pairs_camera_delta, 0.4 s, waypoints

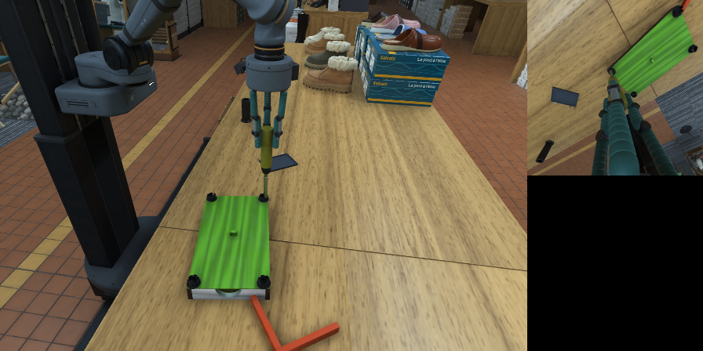R 8 -88 803, -2 83 55, 1 56 -83, 34. Base. Camera 610, 2 -82 -57

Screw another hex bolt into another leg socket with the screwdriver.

position x=-1 y=+1 z=+2 rotation rx=+0.1 ry=+0.0 rz=+0.1 grip=-9 | base forward=+0 left=+0 turn_left=+0.0
